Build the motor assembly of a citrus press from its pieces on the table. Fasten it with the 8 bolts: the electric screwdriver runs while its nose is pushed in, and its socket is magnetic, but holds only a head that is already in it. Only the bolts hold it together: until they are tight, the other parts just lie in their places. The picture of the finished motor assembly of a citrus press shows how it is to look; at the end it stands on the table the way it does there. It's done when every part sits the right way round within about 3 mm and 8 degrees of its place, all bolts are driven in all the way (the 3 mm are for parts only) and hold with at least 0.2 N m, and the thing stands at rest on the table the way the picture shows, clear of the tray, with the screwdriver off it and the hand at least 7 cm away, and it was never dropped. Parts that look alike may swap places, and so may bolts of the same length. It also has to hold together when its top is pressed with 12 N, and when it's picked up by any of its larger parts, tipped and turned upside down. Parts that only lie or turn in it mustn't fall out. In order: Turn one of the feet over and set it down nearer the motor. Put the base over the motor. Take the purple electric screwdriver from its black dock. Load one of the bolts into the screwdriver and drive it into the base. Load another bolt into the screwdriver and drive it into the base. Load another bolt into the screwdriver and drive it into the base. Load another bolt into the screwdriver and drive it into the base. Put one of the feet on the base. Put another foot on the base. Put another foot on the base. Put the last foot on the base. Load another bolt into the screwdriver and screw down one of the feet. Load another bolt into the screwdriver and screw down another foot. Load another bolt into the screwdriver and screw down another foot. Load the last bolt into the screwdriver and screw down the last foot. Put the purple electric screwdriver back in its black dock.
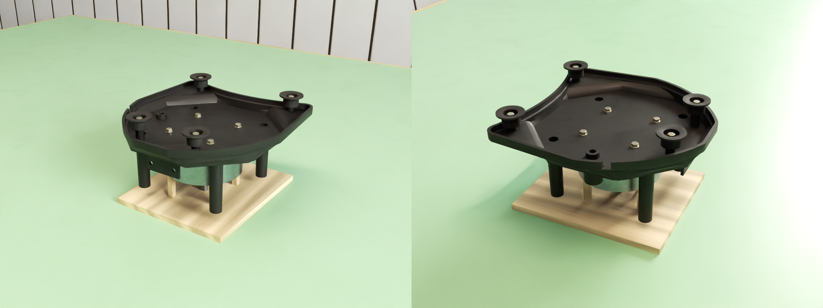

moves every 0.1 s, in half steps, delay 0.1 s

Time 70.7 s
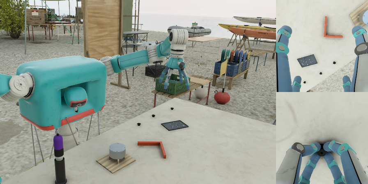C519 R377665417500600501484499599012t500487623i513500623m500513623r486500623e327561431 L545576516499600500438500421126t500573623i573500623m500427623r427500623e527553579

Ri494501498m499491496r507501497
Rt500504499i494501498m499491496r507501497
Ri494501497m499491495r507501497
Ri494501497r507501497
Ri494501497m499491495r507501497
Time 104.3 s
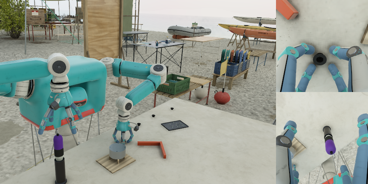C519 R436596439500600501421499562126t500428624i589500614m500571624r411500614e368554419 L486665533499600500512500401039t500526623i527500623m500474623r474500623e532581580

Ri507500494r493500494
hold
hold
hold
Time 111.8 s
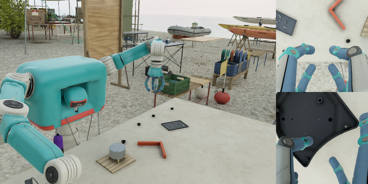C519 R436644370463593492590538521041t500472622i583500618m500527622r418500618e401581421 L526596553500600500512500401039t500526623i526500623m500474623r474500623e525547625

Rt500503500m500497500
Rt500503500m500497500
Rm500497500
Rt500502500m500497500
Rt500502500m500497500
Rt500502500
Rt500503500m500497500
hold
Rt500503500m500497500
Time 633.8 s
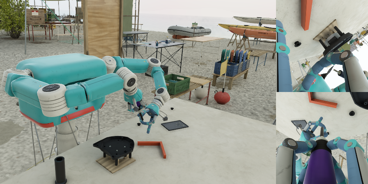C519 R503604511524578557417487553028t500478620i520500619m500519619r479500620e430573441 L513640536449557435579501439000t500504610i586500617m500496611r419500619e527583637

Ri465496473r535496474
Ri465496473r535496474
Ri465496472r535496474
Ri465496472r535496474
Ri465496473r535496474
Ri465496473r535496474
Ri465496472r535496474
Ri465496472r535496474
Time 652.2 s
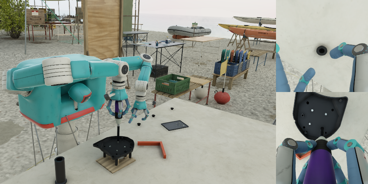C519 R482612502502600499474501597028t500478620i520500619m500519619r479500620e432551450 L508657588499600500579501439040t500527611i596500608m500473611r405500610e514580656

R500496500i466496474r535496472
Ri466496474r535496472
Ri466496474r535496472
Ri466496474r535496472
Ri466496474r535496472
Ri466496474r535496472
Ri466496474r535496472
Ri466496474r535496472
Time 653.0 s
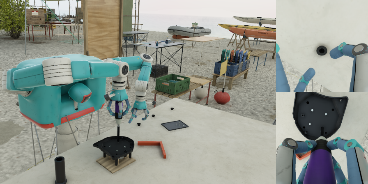C519 R482612502502600499474501597028t500478620i520500619m500519619r479500620e432551450 L508657588499600500579501439040t500527611i596500608m500473611r405500610e514580656

Ri466496474r535496472
R498498501i466496474r535496472
R496502501i466496474r535496472
R496506501i466496474r535496472
R498506501i466496474r535496472
R498506501i466496474r535496472
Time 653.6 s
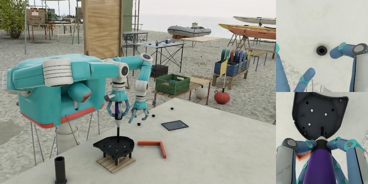C519 R482613502502600499474502597028t500478620i520500619m500519619r479500620e432551449 L508657588499600500579501439040t500527611i596500608m500473611r405500610e514580656

R498508501i466496474r535496472
Ri466496474r535496472
Ri466496474r535496472
Ri466496474r535496472
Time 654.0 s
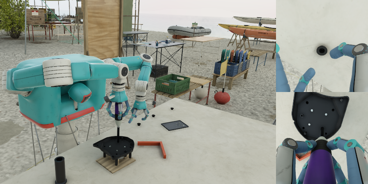C519 R482614502502600499474502597028t500478620i520500619m500519619r479500619e432552449 L508657588499600500579501439040t500527611i596500608m500473611r405500610e514580656

Ri466496474r535496472
Ri466496474r535496472
R498506501i466496474r535496472
Ri466496474r535496472
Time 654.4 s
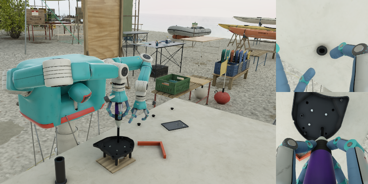C519 R482614502502600499474502597028t500478620i520500619m500519619r479500619e432552449 L508657588499600500579501439040t500527611i596500608m500473611r405500610e514580656

Ri466496474r535496472
Ri466496474r535496472
Ri466496474r535496472
Ri466496474r535496472
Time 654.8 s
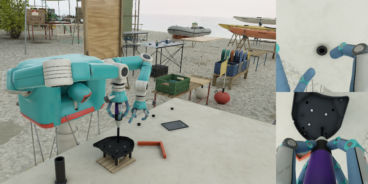C519 R482614502502600499474502597028t500478620i520500619m500519619r479500619e432552449 L508657588499600500579501439040t500527611i596500608m500473611r405500610e514580656

Ri466496474r535496472
R498506501i466496474r535496472
Ri466496474r535496472
Ri466496474r535496472
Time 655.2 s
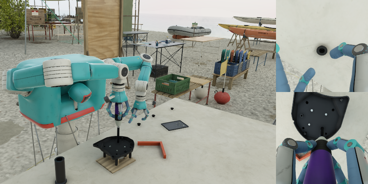C519 R482614502502600499474502597027t500478620i520500619m500519619r479500619e432552450 L508657588499600500579501439040t500527611i596500608m500473611r405500610e514580656

Ri466496475r535496473
Ri466496475r535496473
Ri466496474r535496472
Ri466496474r535496472
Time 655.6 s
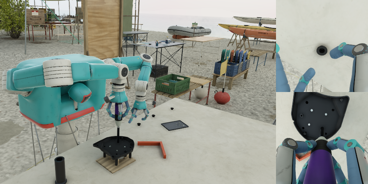C519 R482614502502600499474502597028t500478620i520500619m500519619r479500619e432552449 L508657588499600500579501439040t500527611i596500608m500473611r405500610e514580656

R499506498i466496474r535496472
Ri466496474r535496472
Ri466496475r535496473
R498504501i466496475r535496473
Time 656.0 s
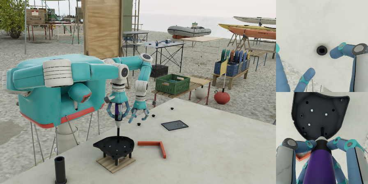C519 R482614502502600499474502597028t500478620i520500619m500519619r479500619e432552449 L508657588499600500579501439040t500527611i596500608m500473611r405500610e514580656

Ri466496475r535496473
R498506501i466496474r535496472
Ri466496474m499469477r535496472
Ri466496475r535496473
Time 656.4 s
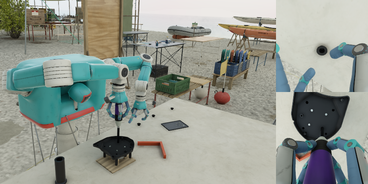C519 R482615502502600499474502597027t500478620i520500619m500519619r479500619e432552449 L508657588499600500579501439040t500527611i596500608m500473611r405500610e514580656

Ri466496475r535496473
Ri466496475m499469478r535496473
Ri466496475m499469478r535496473
R498506501i466496475m499469478r535496473
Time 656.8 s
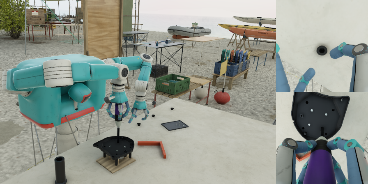C519 R482615502502600499474502597027t500478620i520500619m500519619r479500619e432552449 L508657588499600500579501439040t500527611i596500608m500473611r405500610e514580656

Ri466496475m499469478r535496473
Ri466496475m499469478r535496473
Ri466496475m499469478r535496473
Ri466496475m499469478r535496473
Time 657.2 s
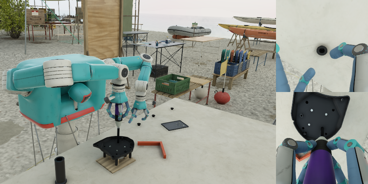C519 R482615502502600499474502597027t500478620i520500619m500519619r479500619e432552450 L508657588499600500579501439040t500527611i596500608m500473611r405500610e514580656

Ri466496475m499469478r535496473
R497506499i466496475m499469478r535496473
Ri466496475m499469478r535496473
Ri466496475m499469478r535496473
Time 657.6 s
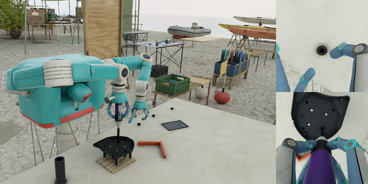C519 R482615502502600499474502597027t500478620i520500619m500519619r479500619e432552449 L508657588499600500579501439040t500527611i596500608m500473611r405500610e514580656

Ri466496475m499469478r535496473
Ri466496475m499469478r535496473
Ri466496475m499469478r535496473
R498506501i466496475m499469478r535496473
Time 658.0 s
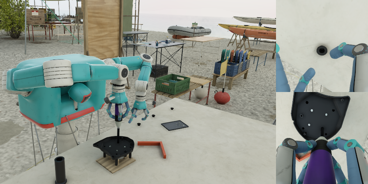C519 R482615502502600499474502597028t500478620i520500619m500519619r479500619e432552449 L508657588499600500579501439040t500527611i596500608m500473611r405500610e514580656

Ri466496475m499469478r535496473
Ri466496475m499469478r535496473
Ri466496475m499469478r535496473
Ri466496475m499469478r535496473
Ri466496475m499469478r535496473
Ri466496475m499469478r535496473
Ri466496475m499469478r535496473
Ri466496475m499469478r535496473
Ri466496475m499469478r535496473
Ri466496475m499469478r535496473
Ri466496475m499469478r535496473
Ri466496475m499469478r535496473e505518494
Ri466496475m499469478r535496473
Ri466496475m499469478r535496473
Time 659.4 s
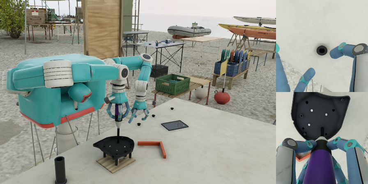C519 R482615502502600499474502597028t500478620i520500619m500519619r479500619e433554449 L508657588499600500579501439040t500527611i596500608m500473611r405500610e514580656

Ri466496475m499469478r535496473
Ri466496475m499469478r535496473
Ri466496475m499469478r535496473
Ri466496475m499469478r535496473
Ri466496475m499469478r535496473
Ri466496475m499469478r535496473
Ri466496475m499469477r535496472
Ri466496475m499469477r535496472
Ri466496475m499469478r535496473
Ri466496475m499469478r535496473
Ri466496475m499469478r535496473
Ri466496475m499469478r535496473
Ri466496475m499469477r535496472
Ri466496475m499469477r535496472
Ri466496475m499469478r535496473
Ri466496475m499469478r535496473
Ri466496475m499469478r535496473
Ri466496475m499469477r535496472
Ri466496475m499469477r535497472
Ri466496475m499469478r535497473
Ri466496475m499469478r535496473
Ri466496475m499469478r535497473
Ri466496475m499469477r535497472
Ri466496475m499469477r535497472
Ri466496475m499469478r535497473
Ri466496475m499469478r535497473
Ri466496475m499469478r535497473
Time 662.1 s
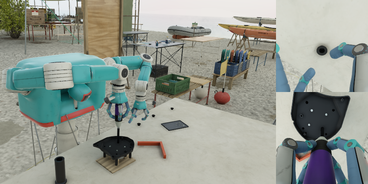C519 R482615502502600499474502597028t500478620i520500619m500519619r479500619e433554449 L508657588499600500579501439040t500527611i596500608m500473611r405500610e514580656

Ri466496475m499469477r535497472
Ri466496475m499469477r535497472
Ri466496475m499469478r535497473
Ri466496475m499469478r535497473
Ri466496475m499469477r535497472
Ri466496475m499469477r535497472
Ri466496475m499469477r535497472
Ri466496475m499469478r535497473
Ri466496475m499469478r535497473
Ri466496476m499469478r535497473
Ri466496476m499469478r535497473
Ri466496475m499469477r535497472
Ri466496475m499469477r535497472
Ri466496476m499469478r535497473
Ri466496476m499469478r535497473
Ri466496476m499469478r535497473
Ri466496476m499469478r535497473
Ri466496476m499469478r535497473
Ri466496476m499469478r535497473
Ri466496476m499469478r535497473
Ri466496476m499469478r535497473
Ri466496476m499469478r535497473
Ri466496476m499469478r535497473
Ri466496476m499469478r535497473
Ri466496476m499469478r535497473
Ri466496476m499469478r535497473
Ri466496476m499469478r535497473
Ri466496476m499469478r535497473
Ri466496476m499469478r535497473
Ri466496476m499469478r535497473
Ri466496476m499469478r535497473
Ri466496476m499469478r535497473
Ri466496476m499469478r535497473
Ri466496476m499469478r535497473
Ri466496476m499469478r535497473
Ri466496476m499469478r535497473
Ri466496476m499469478r535497473
Ri466496476m499469478r535497473
Ri466496476m499469478r535497473
Ri466496476m499469478r535497473
Ri466496476m499469478r535497473
Ri466496476m499469478r535497473
Ri466496476m499469478r535497473
Ri466496476m499469478r535497473
Ri466496476m499469478r535497473
Ri466496476m499469478r535497473
Ri466496476m499469478r535497473
Ri466496476m499469478r535497473
Ri466496476m499469478r535497473
Ri466496476m499469478r535497473
Ri466496476m499469478r535497473
Ri466496476m499469478r535497473
Ri466496476m499469478r535497473
Ri466496476m499469478r535497473
Ri466496476m499469478r535497473
Ri466496476m499469478r535497473
Ri466496476m499469478r535497473
Ri466496476m499469478r535497473
Ri466496476m499469478r535497473
Ri466496476m499469478r535497473
Ri466496476m499469478r535497473
Ri466496476m499469478r535497473
Ri467496476m499469478r535497473
Ri467496476m499469478r535497473
Ri467496476m499469478r535497473
Ri466496476m499469478r535497473
Ri467496476m499469478r535497473
Ri467496476m499469478r535497473
Ri467496476m499469478r535497473
Ri467496476m499469478r535497473
Ri467496476m499469478r535497473
Ri467496476m499469478r535497473
Ri467496476m499469478r535497473
Ri467496476m499469478r535497473
Ri467496476m499469478r535497473
Ri467496476m499469478r535497473
Ri467496476m499469478r535497473
Ri467496476m499469478r535497473
Ri467496476m499469478r535497473
Ri467496476m499469478r535497473
R498496501i467496476m499469478r535497473 L500498500
R496484499i467496476m499469478r535497473 L502498499
R492460496i467496476m499469478r535497473 L502498499
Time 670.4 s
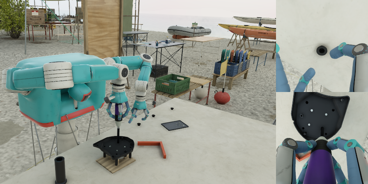C519 R481614502502600499474502597028t500478620i520500619m500519619r479500620e432554449 L509657588499600500579501439040t500527611i596500608m500473611r405500610e514580656

R490430488i466496475m499469477r535497472
R476426470i466496475m499469477r535497472 L498496501499502498500
R459448444i466496475m499469477r535497472
R451470423i466496475m499469477r535497472
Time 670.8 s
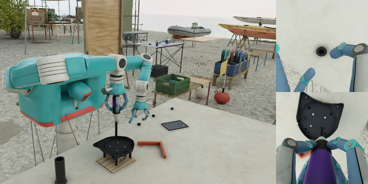C519 R477602495502600499474502597028t500478620i520500619m500519619r479500619e425547443 L509657588500600500579500438040t500527611i596500608m500473611r405500610e514580656

R448482416i466496475m499469477r535497472
R447484416i466496475m499469477r535497472
R447484418i466496475m499469477r535497472
R447484418i466496475m499469477r535497472
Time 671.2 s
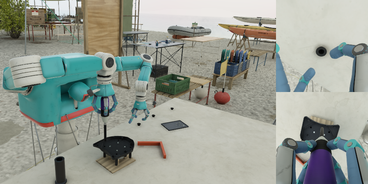C519 R466599477502600499474501597028t500478620i520500619m500519619r479500619e409547430 L509657587499600500579500438040t500527611i596500608m500473611r405500610e514580656

R447484418i466496475m499469477r535497472
R446484421i466496475m499469477r535497472
R447484424i466496475m499469477r535497472
R458486438i466496475m499469477r535497472
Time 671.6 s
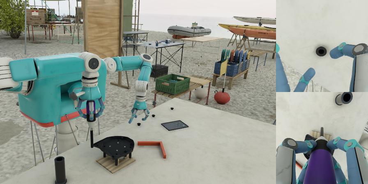C519 R453597457502600499474501597028t500478620i520500619m500519619r479500619e392548422 L509657587499600500579500438040t500527611i596500608m500473611r405500610e514580656

R472488456i466496475m499469477r535497472
R485492478i466496475m499469477r535497472
R493494492i466496475m499469477r535497472
Ri466496475m499469477r535497472
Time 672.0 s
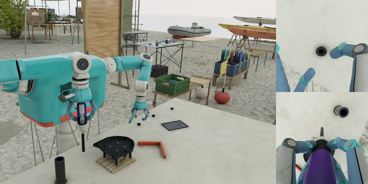C519 R450596453502600499474501597028t500478620i520500619m500519619r479500619e385549421 L509657587500600500579500438040t500527611i596500608m500473611r405500610e514580656

Ri466496475m499469477r535497472
R501494502i466496475m499469477r535497472
Ri466496475m499469477r535497472
Ri466496475m499469477r535497472
Ri466496475m499469477r535497472
Ri466496475m499469477r535497472
Ri466496475m499469477r535497472
Ri466496475m499469477r535497472
Ri466496475m499469477r535497472
Ri466496475m499469477r535497472
Ri466496475m499469477r535497472
Ri466496475m499469477r535497472
Ri466496475m499469477r535497472
Ri466496475m499469477r535497472
Ri466496475m499469477r535497472
Ri466496475m499469477r535497472
Ri466496475m499469477r535497472
Ri466496475m499469478r535497473
Ri466496475m499469478r535497473
Ri466496475m499469477r535497472
Ri466496475m499469477r535497472 L498498501t500497500m500503500
Ri466496475m499469478r535497473 L498504501t500496499i499500501m500503499r499500499
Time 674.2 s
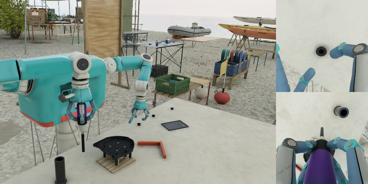C519 R451596453502600499474501597028t500478620i520500619m500519619r479500619e385549421 L509657587500600500579500438039t500526611i596500608m500474611r405500610e514580656

Ri466496475m499469478r535497473 L498510501t500496498i495500504m500504498r502500502
Ri466496475m499469478r535497473 L496520501t500497499m500504499r504500503
Ri466496475m499469478r535497473 L497526503i495500504m500503499r504500503
Ri466496475m499469478r535497473 L497528503i495500504r503500502
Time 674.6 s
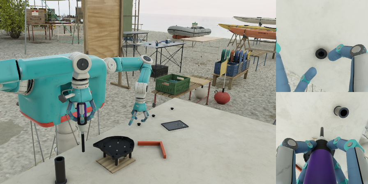C519 R451596453502600499474501597028t500478620i520500619m500519619r479500620e385549421 L508662588499600500579500438030t500522610i592500612m500478610r409500613e514584656

Ri466496475m499469478r535497473 L498526501t500502501i505500496m500498501r495500496
Ri466496475m499469478r535497473 L498518501m500498502r494500495
Ri466496475m499469478r535497473 L500508500
Ri466496475m499469478r535497473 L501502502i502500498
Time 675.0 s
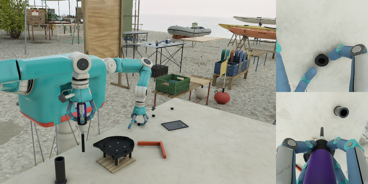C519 R451596453502600499474501597028t500478620i520500619m500519619r479500620e385549421 L508666587499600500579500438033t500523611i596500609m500477611r405500610e514588656

Ri466496475m499469478r535497473 Lr498500498
Ri466496475m499469478r535497473
Ri466496475m499469478r535497473 Lt500495500m500504500r498500498
Ri466496475m499469478r535497473 Lt500488500m500512500
Ri466496475m499469478r535497473 Lm500512500
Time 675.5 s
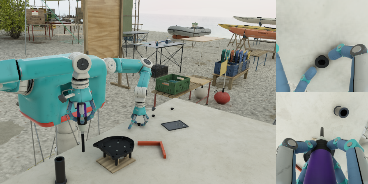C519 R451596453502600499474501597028t500478620i520500619m500519619r479500620e385549421 L508667588500600500579500438025t500518611i596500608m500480612r406500610e514588656

Ri466496475m499469478r535497473 Lt500500499i499500501m500503498
Ri466496475m499469478r535497473 Lt500501498i497500503m500503496r501500500
Ri466496475m499469478r535497473 Li495500504r503500502
Ri466496475m499469478r535497473 Lt500496498i495500504m500504498r503500502
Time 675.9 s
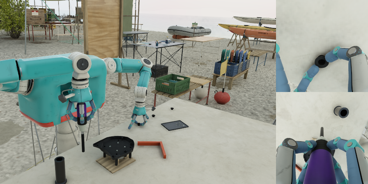C519 R451596453502600499474501597028t500478620i520500619m500519619r479500620e385549421 L508666588500600500579500438020t500517610i594500611m500484610r409500613e514588656

Ri466496475m499469478r535497473 Lt500496499i495500504m500503500r501500501
Ri466496475m499469478r535497473 Li495500504
Ri466496475m499469478r535497473 Lt500498499i494500504r499500499
Ri466496475m499469478r535497473 Lt500498499i496500503m500504498
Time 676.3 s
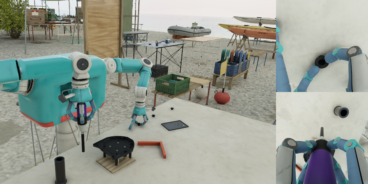C519 R451596453502600499474501597028t500478620i520500619m500519619r479500620e385549421 L508666588500600500579500438018t500515610i587500615m500484611r411500615e514588656

Ri466496475m499469478r535497473 Li497500502
Ri466496475m499469478r535497473 Li498500501r502500501
Ri466496475m499469478r535497473 Lr503500502
Ri466496475m499469478r535497473 Lr504500502
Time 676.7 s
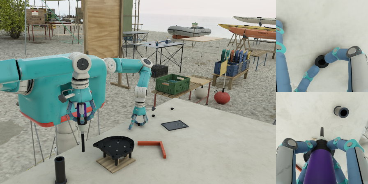C519 R451596453502600499474501597028t500478620i520500619m500519619r479500620e385549421 L508666588500600500579500438018t500516610i584500618m500484611r415500617e514588656

Ri466496475m499469478r535497473 Li499500501r503500502
Ri466496475m499469478r535497473 Lr503500502
Ri466496475m499469478r535497473
Ri466496475m499469478r535497473 Li500500499
Ri466496475m499469478r535497473 Li501500499
Ri466496475m499469478r535497473 Li500500499
Ri466496475m499469478r535497473 Li499500500
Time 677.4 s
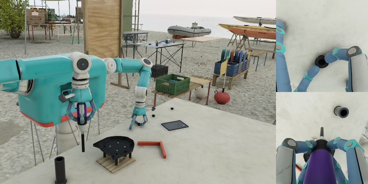C519 R451596453502600499474501597028t500478620i520500619m500519619r479500620e385549421 L508666588500600500579500438018t500516610i583500618m500484611r417500618e514588656

Ri466496475m499469478r535497473
Ri466496475m499469478r535497473
Ri466496475m499469478r535497473
Ri466496475m499469478r535497473
Ri466496475m499469478r535497473
Ri466496475m499469478r535497473
Ri466496475m499469478r535497473
Ri466496475m499469478r535497473
Ri466496475m499469478r535497473
Ri466496475m499469478r535497473
Ri466496475m499469478r535497473
Ri466496475m499469478r535497473
Ri466496475m499469478r535497473
Ri466496475m499469478r535497473
Ri466496475m499469478r535497473
Ri466496475m499469478r535497473
Ri466496475m499469478r535497473
Ri466496475m499469478r535497473
Ri466496475m499469478r535497473
Ri466496475m499469478r535497473
Ri466496475m499469478r535497473
Ri466496475m499469478r535497473
Ri466496475m499469478r535497473
Ri466496475m499469478r535497473
Ri466496475m499469478r535497473
Ri466496475m499469478r535497473
Ri466496475m499469478r535497473
Ri466496475m499469478r535497473
Ri466496475m499469478r535497473
Ri466496475m499469478r535497473
Ri466496475m499469478r535497473
Ri466496475m499469478r535497473
Ri466496475m499469478r535497473
Ri466496475m499469478r535497473
Ri466496475m499469478r535497473
Ri466496475m499469478r535497473
Ri466496475m499469478r535497473
Ri466496475m499469478r535497473 L500492500
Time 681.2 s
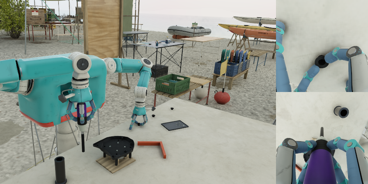C519 R451596453502600499474501597028t500478620i520500619m500519619r479500620e385549421 L508666588500600500579500438018t500516610i582500618m500484611r417500618e514588656

Ri466496475m499469478r535497473 L500478500
Ri466496475m499469478r535497473 L503458497
Ri466496475m499469478r535497473 L513434489
Ri466496475m499469478r535497473 L524414482
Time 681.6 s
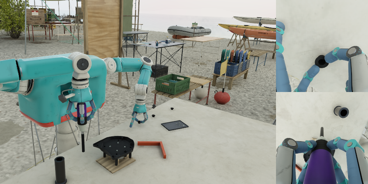C519 R451596453502600499474501597028t500478620i520500619m500519619r479500620e385549421 L511656586500600500579500438018t500516611i582500618m500484611r417500618e515583656

Ri466496475m499469478r535497473 L530404476
Ri466496475m499469478r535497473 L530406468
Ri466496475m499469478r535497473 L524414457m500503499
Ri466496475m499469478r535497473 L509432443t500497498
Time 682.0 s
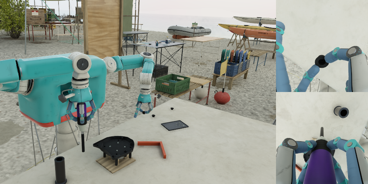C519 R451596453502600499474501597028t500478620i520500619m500519619r479500620e385549421 L516637578500600500579500438018t500516611i582500618m500484611r417500618e518576651

Ri466496475m499469477r535497473 L488462422
Ri466496475m499469477r535497473 L471486408
Ri466496475m499469478r535497473 L467496401502498499500t500498499m500505497
Ri466496475m499469478r535497473 L465498402
